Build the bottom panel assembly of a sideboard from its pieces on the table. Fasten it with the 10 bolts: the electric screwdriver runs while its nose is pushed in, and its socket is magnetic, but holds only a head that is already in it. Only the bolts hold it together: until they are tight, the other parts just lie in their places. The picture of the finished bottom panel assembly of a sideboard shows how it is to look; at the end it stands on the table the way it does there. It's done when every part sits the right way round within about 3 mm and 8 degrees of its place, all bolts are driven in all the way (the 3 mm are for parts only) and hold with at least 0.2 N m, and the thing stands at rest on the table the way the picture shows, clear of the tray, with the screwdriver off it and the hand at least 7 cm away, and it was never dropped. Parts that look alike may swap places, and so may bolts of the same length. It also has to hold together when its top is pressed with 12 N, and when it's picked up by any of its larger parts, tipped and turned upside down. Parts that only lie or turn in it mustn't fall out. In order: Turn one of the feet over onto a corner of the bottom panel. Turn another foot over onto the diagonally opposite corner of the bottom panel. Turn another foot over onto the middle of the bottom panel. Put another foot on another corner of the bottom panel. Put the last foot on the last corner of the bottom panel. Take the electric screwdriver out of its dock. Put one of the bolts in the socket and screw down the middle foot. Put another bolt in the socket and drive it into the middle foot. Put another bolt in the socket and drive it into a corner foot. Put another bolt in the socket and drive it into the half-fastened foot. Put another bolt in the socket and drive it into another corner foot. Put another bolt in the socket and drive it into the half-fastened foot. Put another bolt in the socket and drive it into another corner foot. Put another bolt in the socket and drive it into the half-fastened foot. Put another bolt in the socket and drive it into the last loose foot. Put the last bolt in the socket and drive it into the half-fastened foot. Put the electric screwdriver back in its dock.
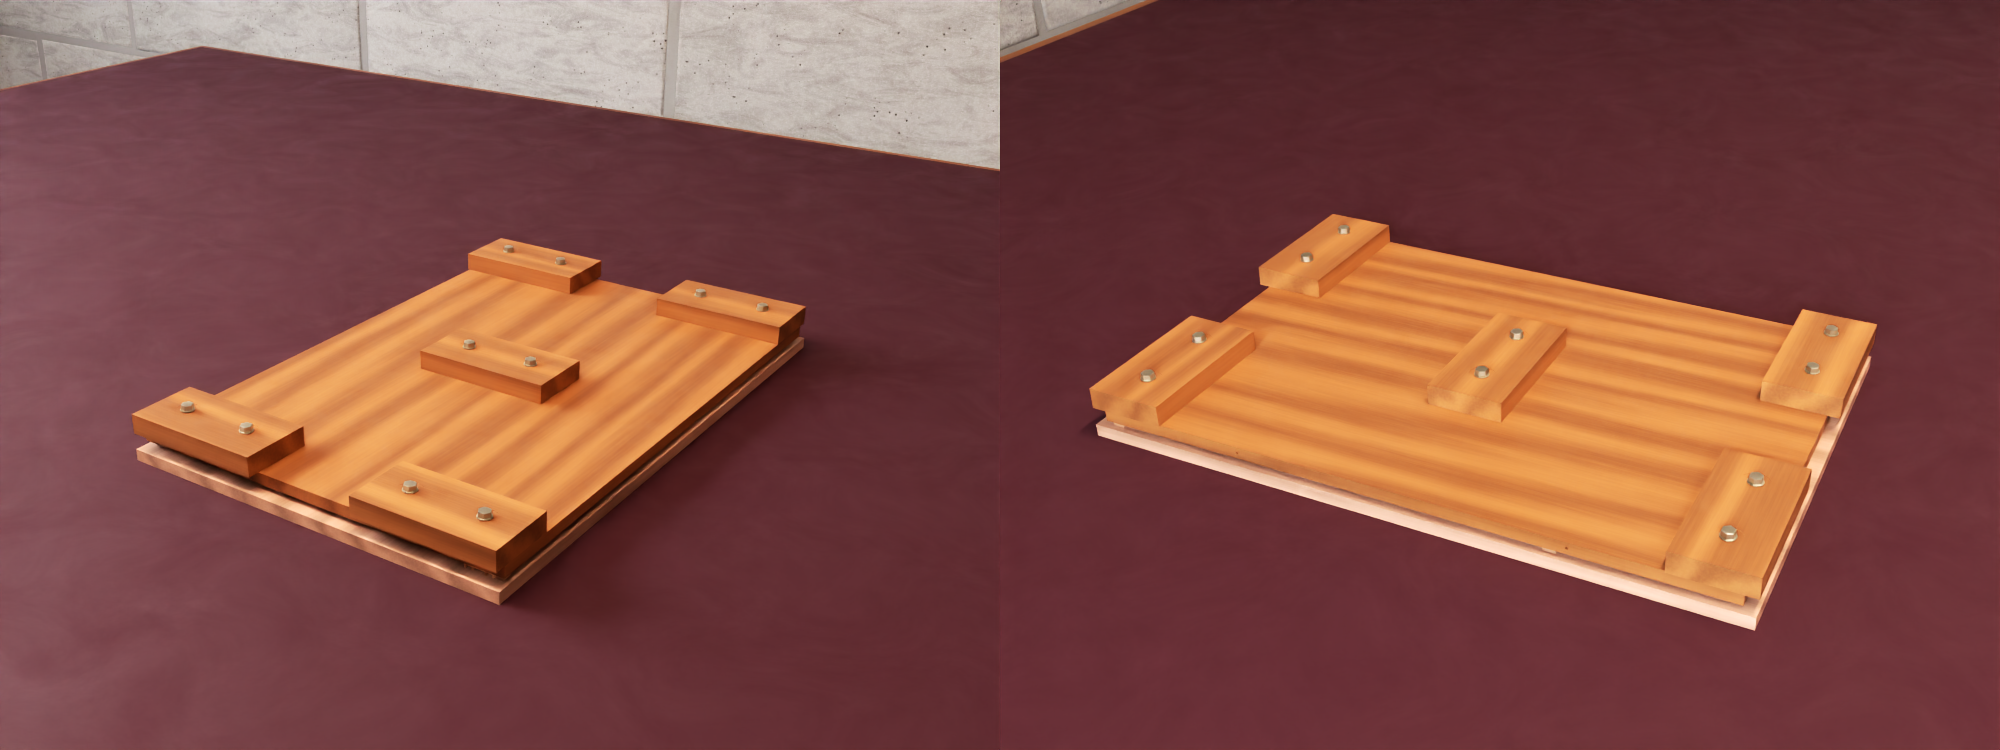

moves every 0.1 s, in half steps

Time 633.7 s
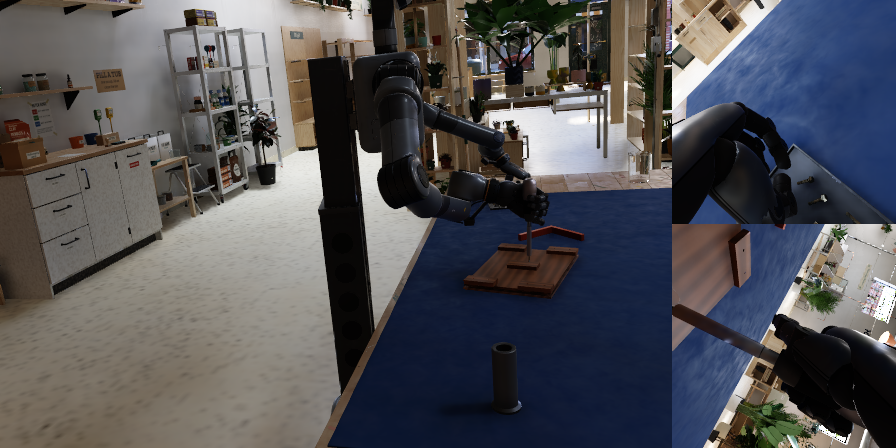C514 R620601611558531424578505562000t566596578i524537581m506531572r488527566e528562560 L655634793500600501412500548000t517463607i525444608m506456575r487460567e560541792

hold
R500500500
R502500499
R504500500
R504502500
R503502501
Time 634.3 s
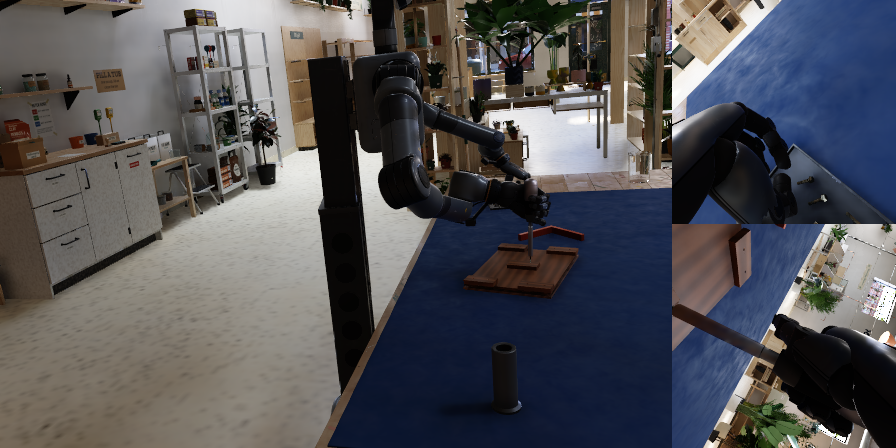C514 R621602611558531424578505562000t566596578i524537581m506531572r488527566e529562560 L655634793500600501412500548000t517463607i525444608m506456575r487460567e560541792

R503502501
R503502501
hold
R500500500
hold
R498502501
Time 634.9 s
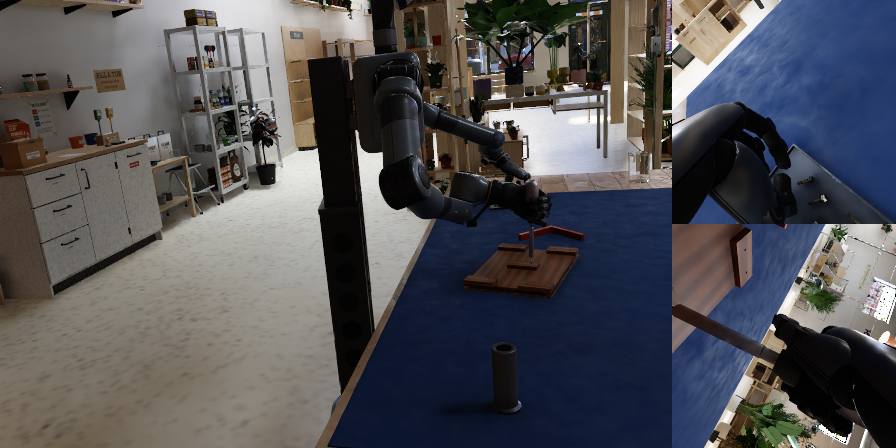C514 R622603611558531424578505562000t566596578i524537581m506531572r488527566e529563560 L655634793500600501412500548000t517463607i525444608m506456575r487460567e560541792

R498502501
hold
hold
R500502500
R500504500
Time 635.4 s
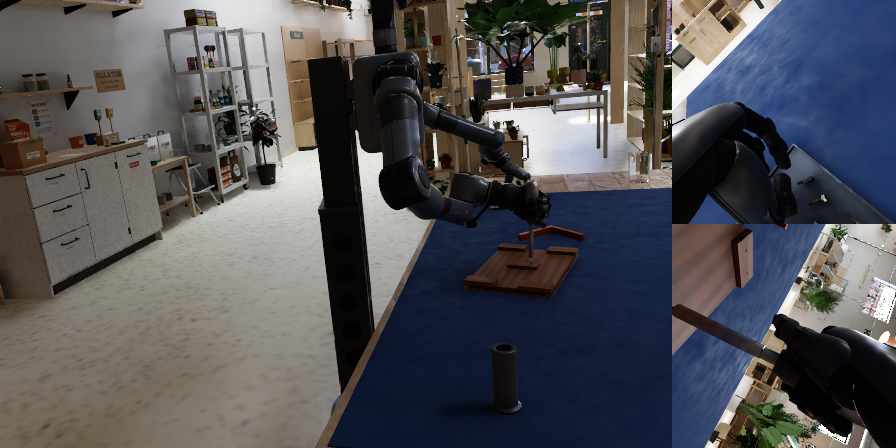C514 R622603611558531424578505562000t566596578i524537581m506531572r488527566e529563560 L655634793500600501412500548000t517463607i525444608m506456575r487460567e560541792

R500506500
R500498500
hold
hold
hold
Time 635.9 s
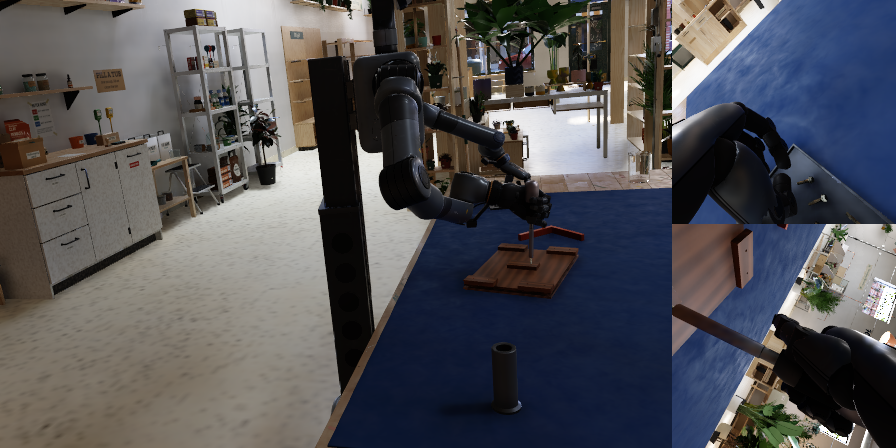C514 R622603611558531424578506562000t566596578i524537581m506531572r488527566e529563560 L655634793500600501412500548000t517463607i525444608m506456575r487460567e560541792

hold
hold
hold
hold
hold
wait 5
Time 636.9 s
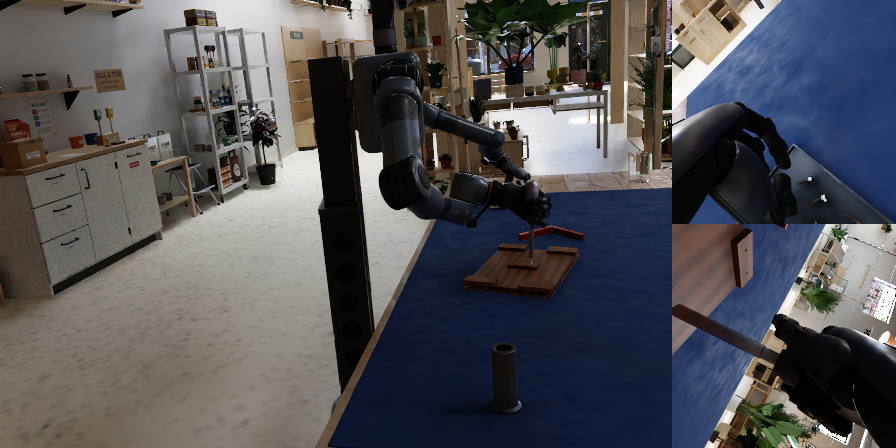C514 R622603611558531424578505562000t566596578i524537581m506531572r488527566e529563560 L655634793500600501412500548000t517463607i525444608m506456575r487460567e560541792

hold
hold
hold
hold
hold
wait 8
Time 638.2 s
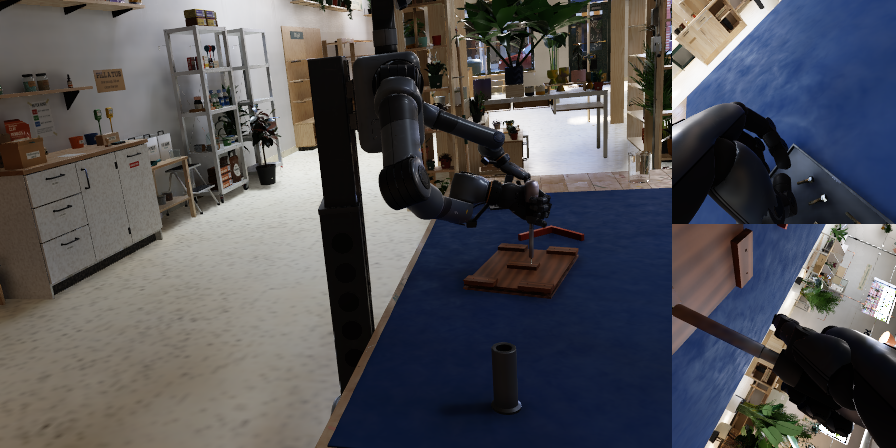C514 R622603611558531424578505562000t566596578i524537581m506531572r488527566e529563560 L655634793500600501412500548000t517463607i525444608m506456575r487460567e560541792

hold
hold
hold
hold
hold
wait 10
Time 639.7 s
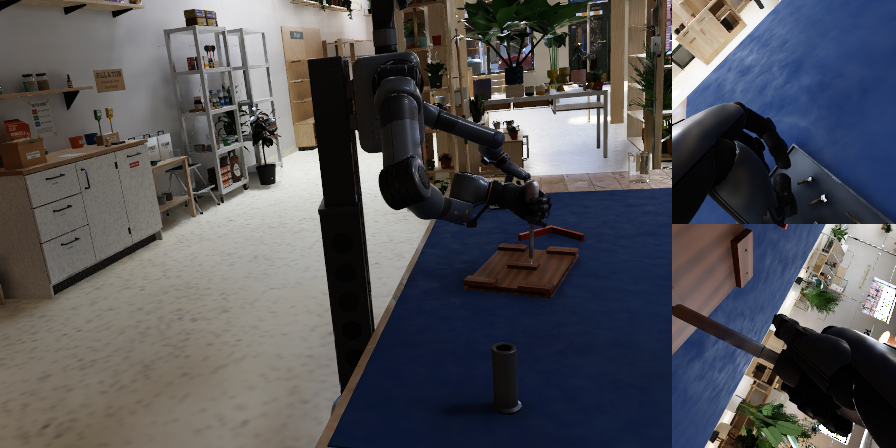C514 R622603611558531424578505562000t566596578i524537581m506531572r488527566e529563560 L655634793500600501412500548000t517463607i525444608m506456575r487460567e560541792

hold
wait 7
R500498500
R500496500
hold
R500496500
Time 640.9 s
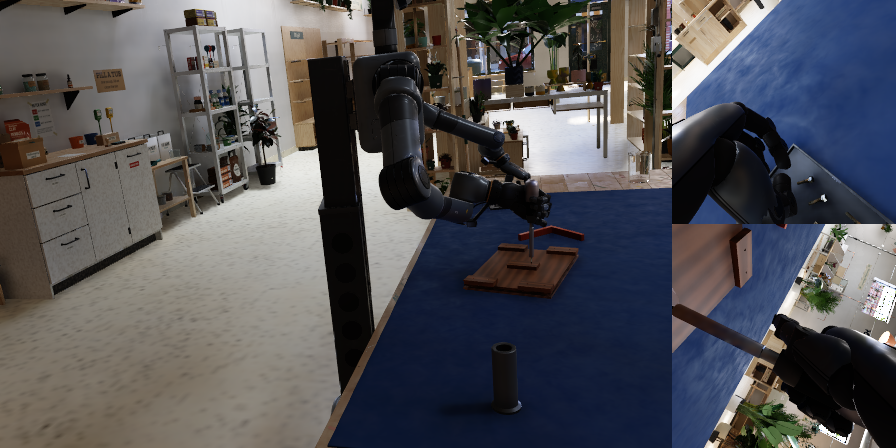C514 R622603611558531424578505562000t566596578i524537581m506531572r488527566e529563560 L655634793500600501412500548000t517463607i525444608m506456575r487460567e560541792

R497498499
hold
R497500499
hold
R500500500
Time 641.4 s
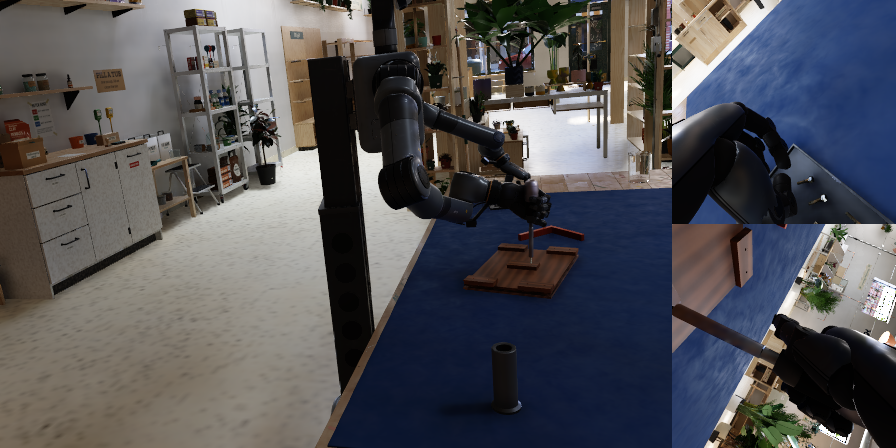C514 R621603610558531424578505562000t566596578i524537581m506531572r488527566e529562560 L655634793500600501412500548000t517463607i525444608m506456575r487460567e560541792

hold
R501502502
hold
hold
R500500500
R499502498
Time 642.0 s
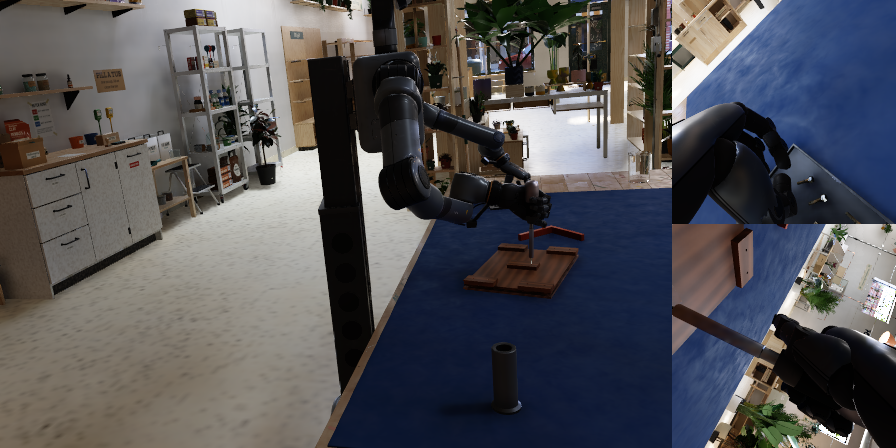C514 R622603611558531424578505562000t566596578i524537581m506531572r488527566e529563560 L655634793500600501412500548000t517463607i525444608m506456575r487460567e560541792

R499506498
R499510498
R500498500
hold
hold
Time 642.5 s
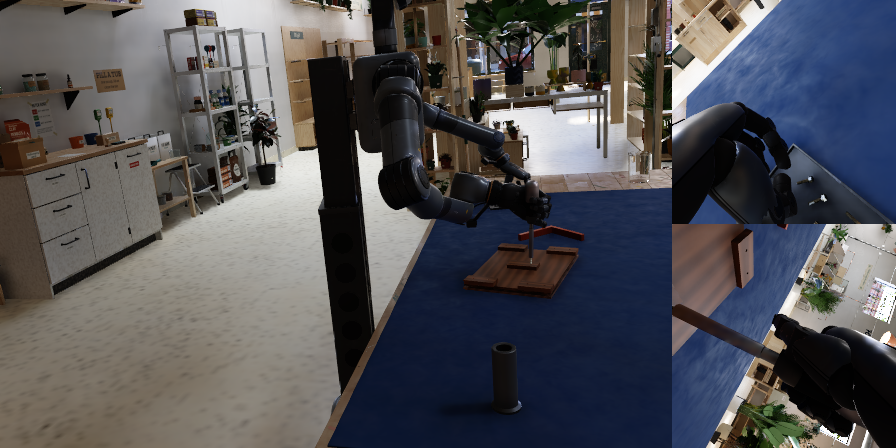C514 R622603610558531424578506562000t566596578i524537581m506531572r488527566e529563560 L655634793500600501412500548000t517463607i525444608m506456575r487460567e560541792

hold
hold
hold
hold
hold
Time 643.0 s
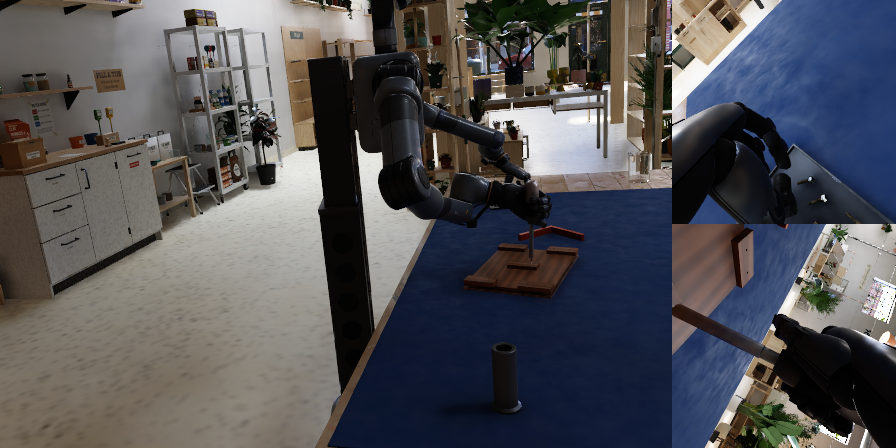C514 R622603610558531424578505562000t566596578i524537581m506531572r488527566e529563560 L655634793500600501412500548000t517463607i525444608m506456575r487460567e560541792

hold
hold
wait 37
R500498500
R500496500
R500494500
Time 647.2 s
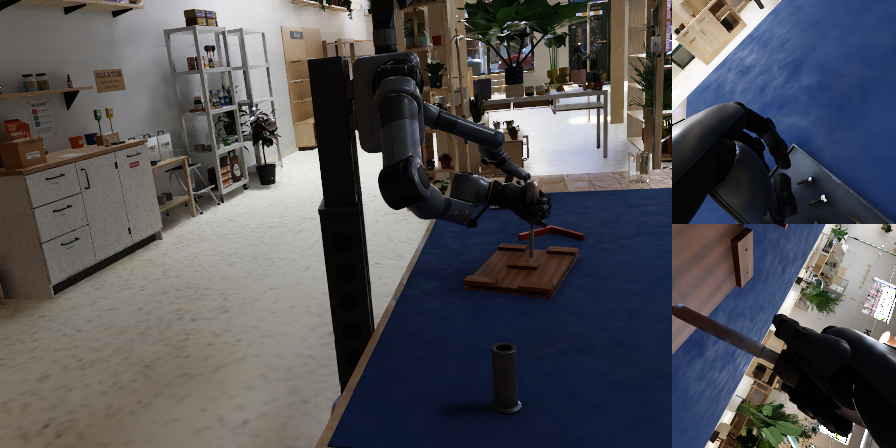C514 R622603610558531424578505562000t566596578i524537581m506531572r488527566e529563560 L655634793500600501412500548000t517463607i525444608m506456575r487460567e560541792

hold
R498498501
R496498500
R496500500
hold
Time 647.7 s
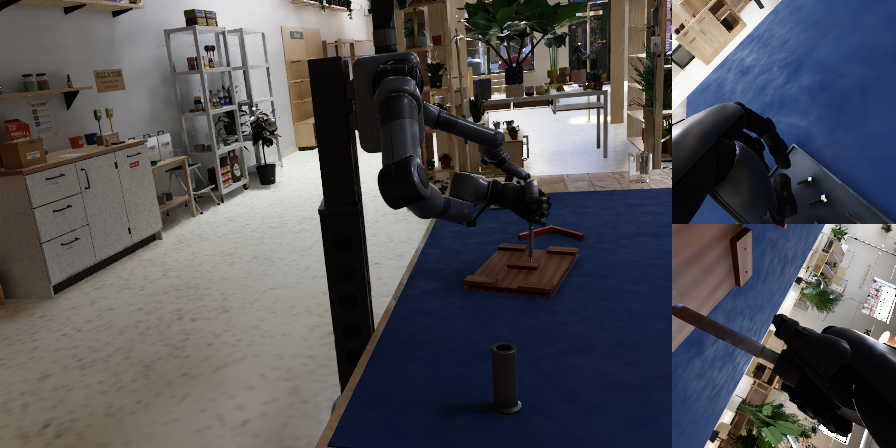C514 R621602610558531424578505562000t566596578i524537581m506531572r488527566e529562560 L655634793500600501412500548000t517463607i525444608m506456575r487460567e560541792

hold
R500500500
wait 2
R498500501
R498502501
R500504500
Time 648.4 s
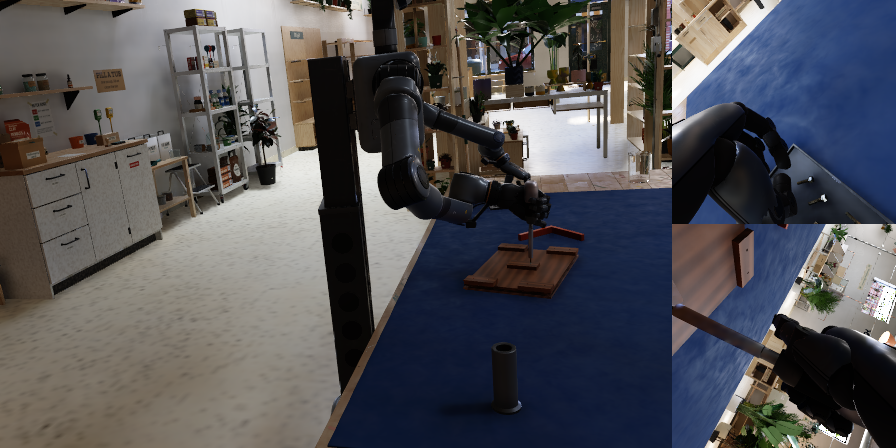C514 R621603610558531424578505562000t566596578i524537581m506531572r488527566e528562560 L655634793500600501412500548000t517463607i525444608m506456575r487460567e560541792

R500506500
R500510500
R500498500
hold
hold
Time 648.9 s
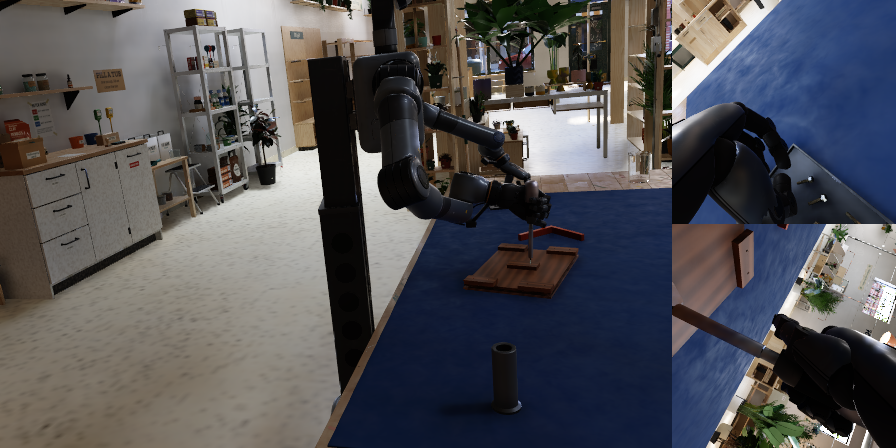C514 R621603610558531424578506562000t566596578i524537581m506531572r488527566e528563560 L655634793500600501412500548000t517463607i525444608m506456575r487460567e560541792

hold
hold
hold
hold
hold
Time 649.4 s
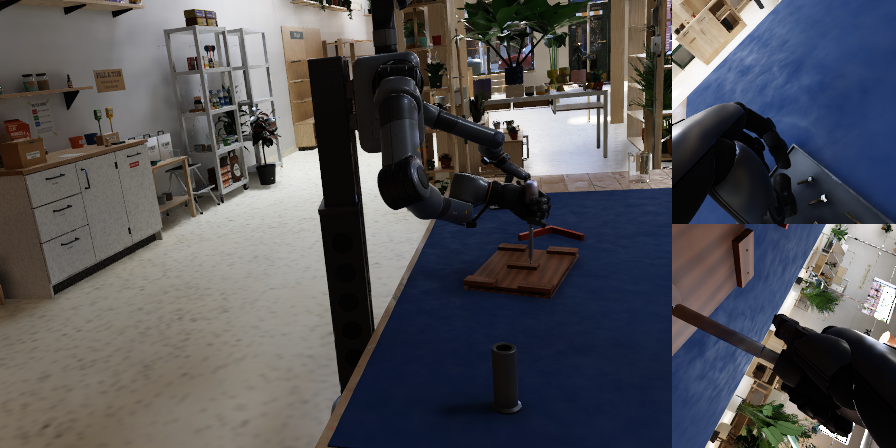C514 R621603610558531424578505562000t566596578i524537581m506531572r488527566e528563560 L655634793500600501412500548000t517463607i525444608m506456575r487460567e560541792

hold
hold
hold
hold
hold
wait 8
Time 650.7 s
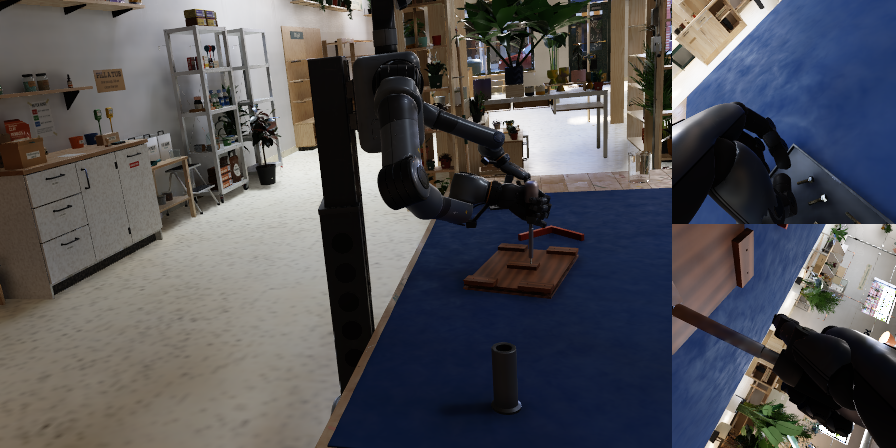C514 R621603610558531424578505562000t566596578i524537581m506531572r488527566e528563560 L655634793500600501412500548000t517463607i525444608m506456575r487460567e560541792

hold
hold
hold
hold
hold
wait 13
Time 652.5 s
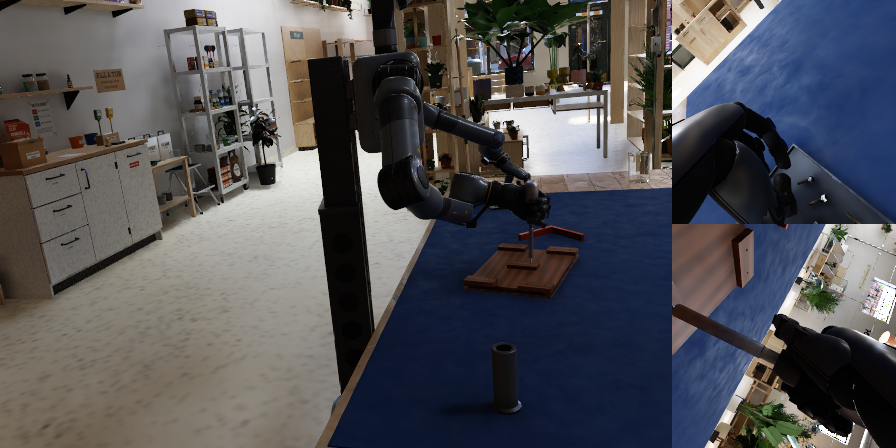C514 R621603610558531424578505562000t566596578i524537581m506531572r488527566e528563560 L655634793500600501412500548000t517463607i525444608m506456575r487460567e560541792

hold
hold
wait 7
R498500501
R498502501
R500504500
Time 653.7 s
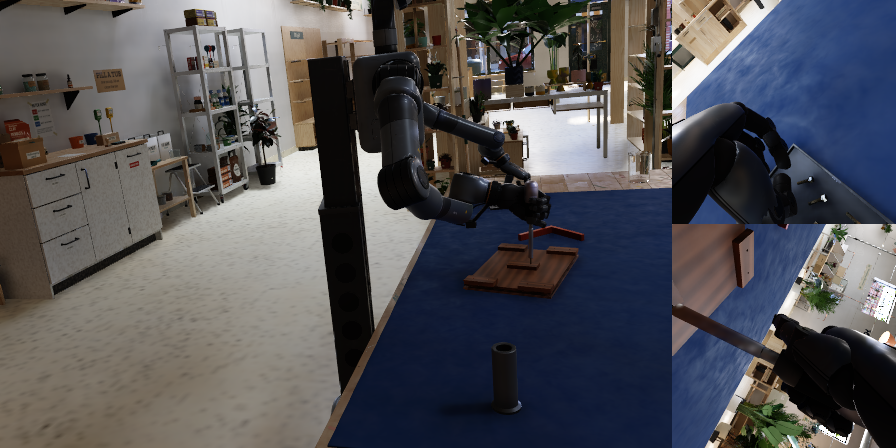C514 R621603610558531424578505562000t566596578i524537581m506531572r488527566e528563560 L655634793500600501412500548000t517463607i525444608m506456575r487460567e560541792

R500506500
R498506501
R498504501
R498504501
R498506501
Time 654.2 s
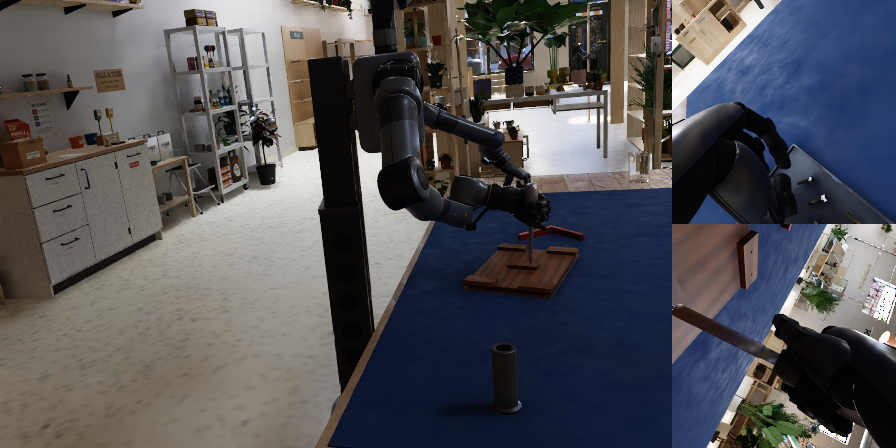C514 R621605610558531424578505562000t566596578i524537581m506531572r488527566e528563561 L655634793500600501412500548000t517463607i525444608m506456575r487460567e560541792

R498506501
R501506502
R500506500
R497498499
hold
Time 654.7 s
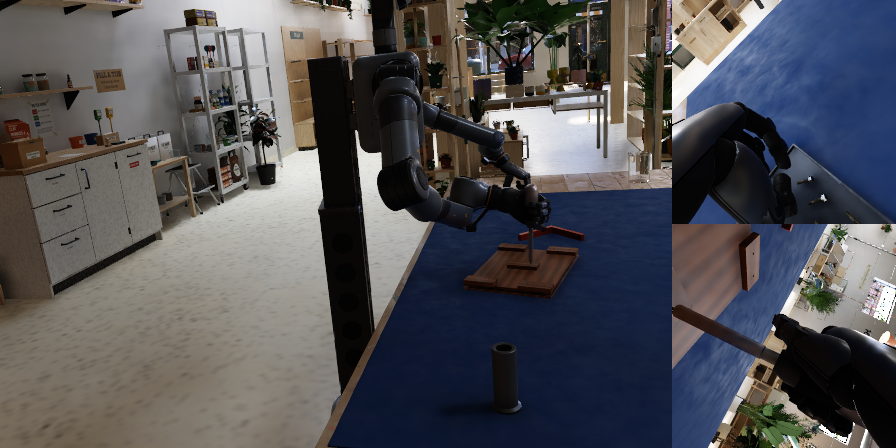C514 R621606611558531424578505562000t566596578i524537581m506531572r488527566e528563561 L654634793500600501412500548000t517463607i525444608m506456575r487460567e560541792

hold
hold
hold
hold
hold
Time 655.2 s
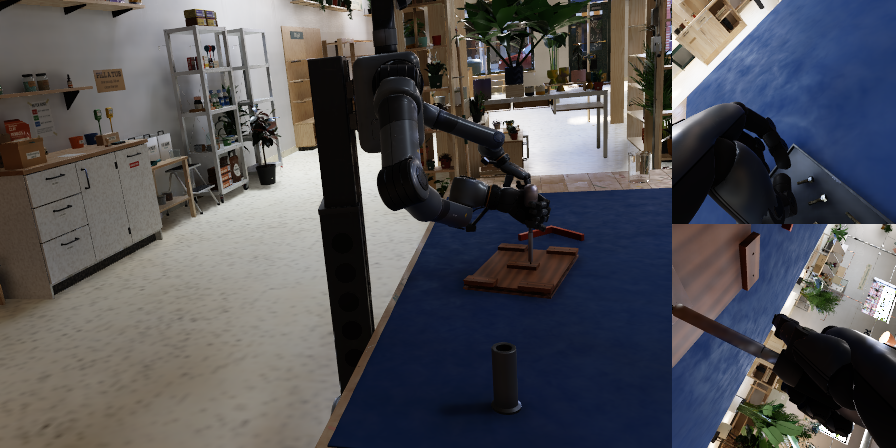C514 R621606610558531424578505562000t566596578i524537581m506531572r488527566e528563561 L655634793500600501412500548000t517463607i525444608m506456575r487460567e560541792

hold
hold
R500502500
R500506500
R500510500
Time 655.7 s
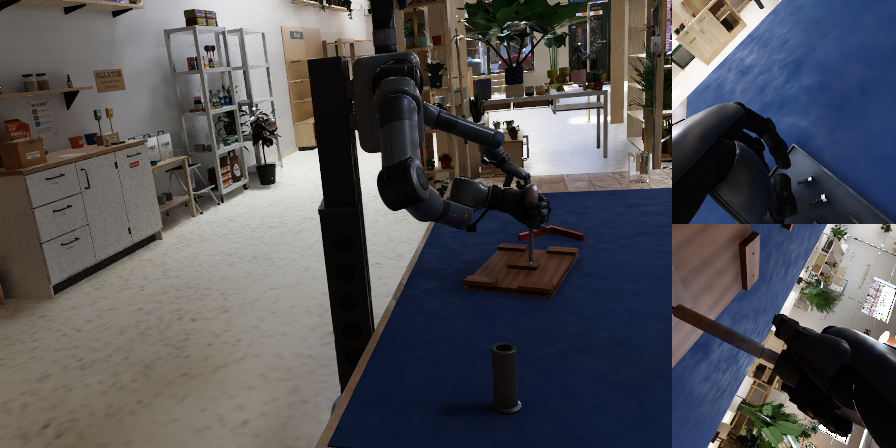C514 R621606610558531424578505562000t566596578i524537581m506531572r488527566e528563561 L654634793500600501412500548000t517463607i525444608m506456575r487460567e560541792

R498510501
hold
hold
hold
hold
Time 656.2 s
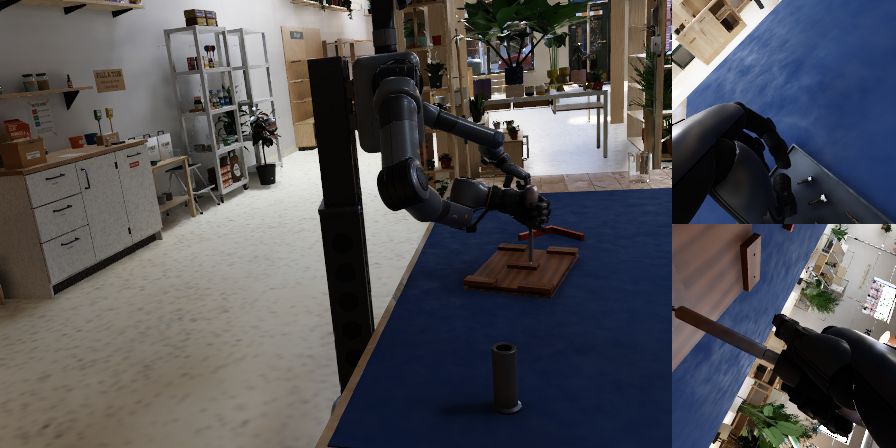C514 R621606611558531424578505562000t566596578i524537581m506531572r488527566e528564561 L654634793500600501412500548000t517463607i525444608m506456575r487460567e560541792

hold
hold
Re470514518
R498506501
R498508501i500499493
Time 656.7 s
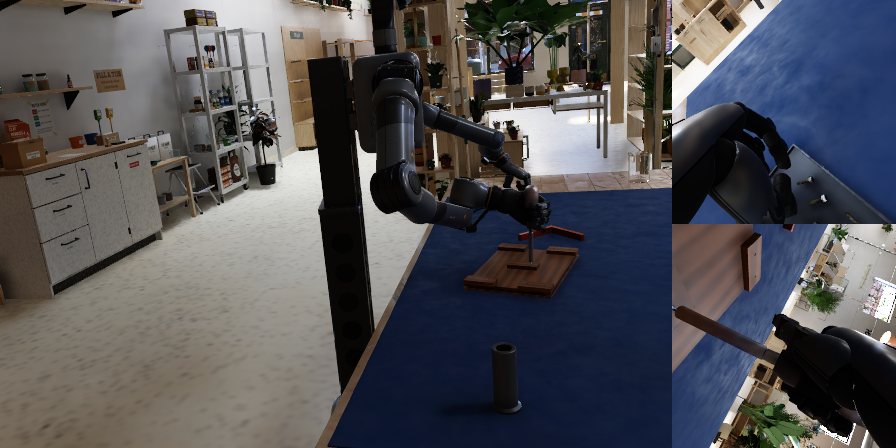C514 R621606610557531424578505562000t566596578i524537581m506531572r488527566e525565563 L654634793500600501412500548000t517463607i525444608m506456575r487460567e560541792

hold
L500502500
L500504500
Rm500502492 L500506500
R498508501 L500508500
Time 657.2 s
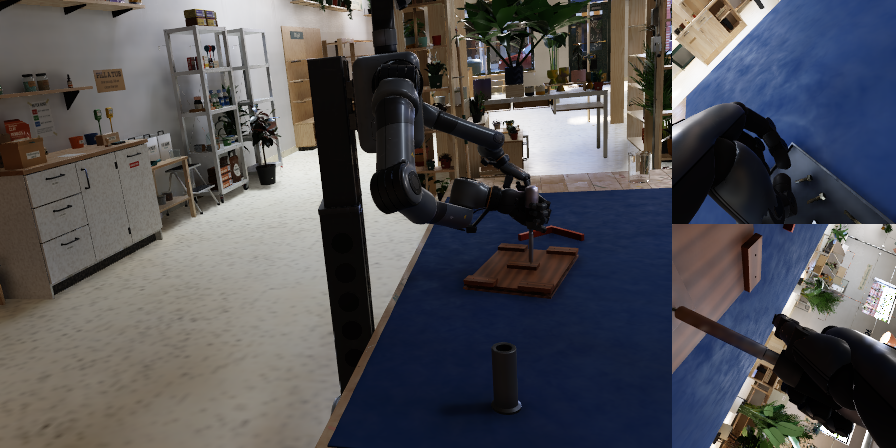C514 R621607611558531424578505562000t566596578i524536581m506531572r488527566e525565563 L654635793500600501412500548000t517463607i525444608m506456575r487460567e560542792

L500512500
L500512500
L500512500
L500512500
R497508499 L500512500
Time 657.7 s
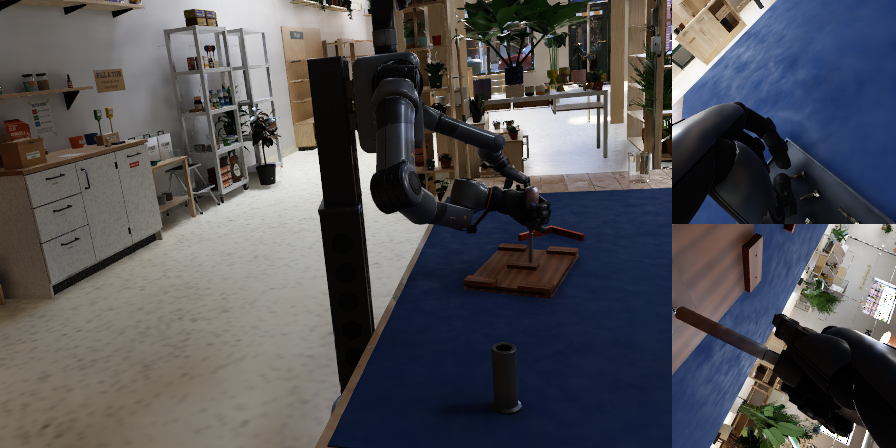C514 R621607611558531424578505562000t566596578i524536581m506531572r488527566e525565563 L654638793500600501412500548000t517463607i525444608m506456575r487460567e560544791

L500512500
L501512497500498500500
L501512497
R498508501 L502510499
L500508500
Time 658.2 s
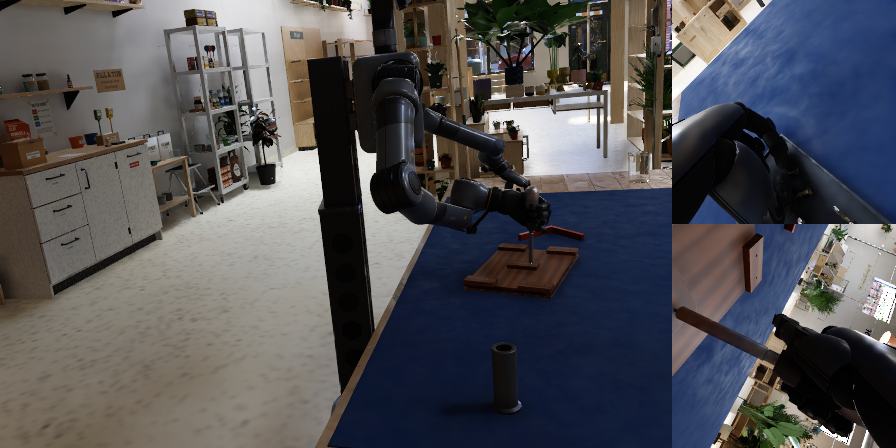C514 R621607611558531424578505562000t566596578i524536581m506531571r488527566e525565563 L654641793500600501412500547000t517463607i525444608m506456575r487460567e561546790

L499506498
L500506500
L500506500
L502500499
R498508501 Li500500501
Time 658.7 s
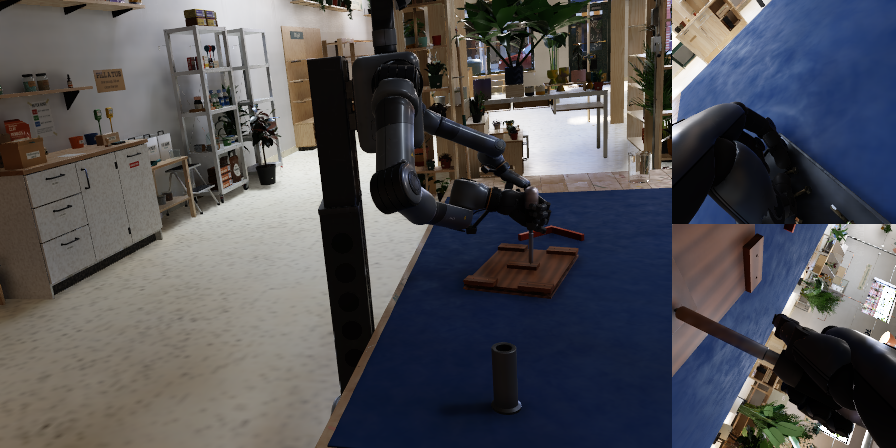C514 R621607611558531424578505562000t566596578i524536581m506531571r488527566e525565563 L654641792500600501412500547000t517463607i525444608m506456575r487460567e561547789

Lt500500501
hold
hold
hold
hold
